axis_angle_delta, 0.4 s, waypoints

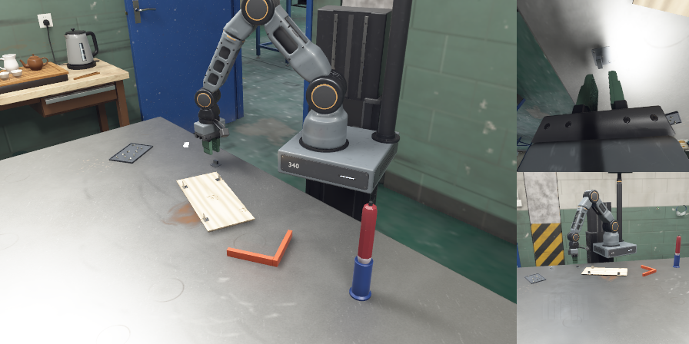R 151 -374 814, 0 0 -100, 96 -29 0, 21. Base. Camera 1324 462 1477, -77 -43 -47, -48 88 -2

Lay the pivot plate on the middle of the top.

position: 0.0 0.0 0.0; rotation: 0.82 0.16 0.55 0.1; gripper: 1.9
